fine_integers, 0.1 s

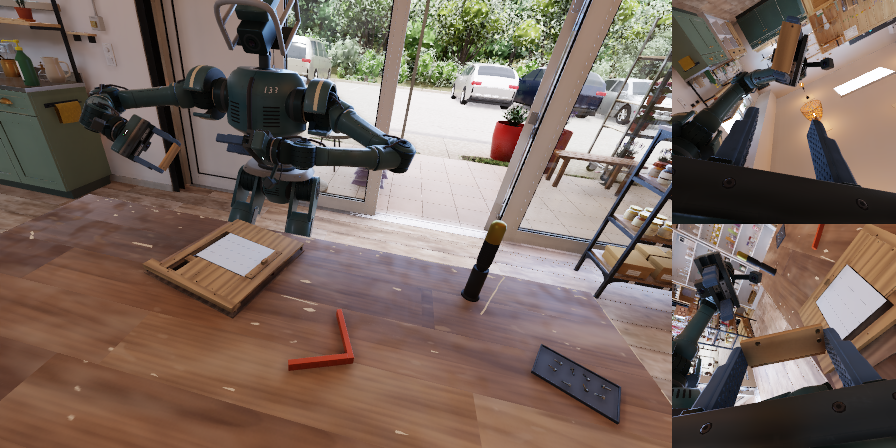R 419 -113 265, -1 94 -35, 65 -26 -71, 76. L 387 50 314, 2 -100 0, 76 1 64, 50. Base. Camera 1100 490 563, -85 -15 -51, -23 97 8
41915,-11336,26536,-18362,-6822,-4653,7600,38652,5004,31355,14536,6915,-6666,4977,0,0,0

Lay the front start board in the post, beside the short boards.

40281,-6660,28739,-16822,-6226,-5014,7003,38626,5021,31366,14536,6917,-6665,4977,2,15,0
